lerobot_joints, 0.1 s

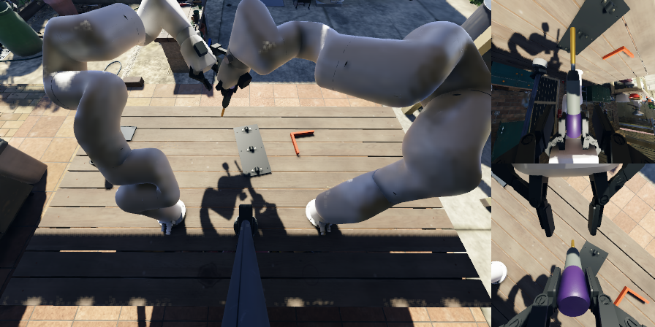R joints 24 -7 21 111 4 53 2, 430 60 357, 27 28 -92, 67 -74 -3, 34. L joints -7 25 18 77 35 111 58, 495 124 339, -58 -54 -62, 69 -72 -2, 56. Camera -97 0 788, 46 0 -89, 0 -100 0
{"right_j1.pos": 24.0, "right_j2.pos": -6.7, "right_j3.pos": 21.3, "right_j4.pos": 110.7, "right_j5.pos": 3.7, "right_j6.pos": 52.6, "right_j7.pos": 2.3, "right_grip.pos": 39, "left_j1.pos": -7.5, "left_j2.pos": 24.6, "left_j3.pos": 17.5, "left_j4.pos": 77.4, "left_j5.pos": 34.7, "left_j6.pos": 110.5, "left_j7.pos": 58.2, "left_grip.pos": 63}

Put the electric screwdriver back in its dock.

{"right_j1.pos": 24.0, "right_j2.pos": -6.9, "right_j3.pos": 21.2, "right_j4.pos": 110.7, "right_j5.pos": 3.7, "right_j6.pos": 52.6, "right_j7.pos": 2.3, "right_grip.pos": 0, "left_j1.pos": -7.1, "left_j2.pos": 23.5, "left_j3.pos": 17.7, "left_j4.pos": 79.7, "left_j5.pos": 34.8, "left_j6.pos": 109.0, "left_j7.pos": 57.6, "left_grip.pos": 63}
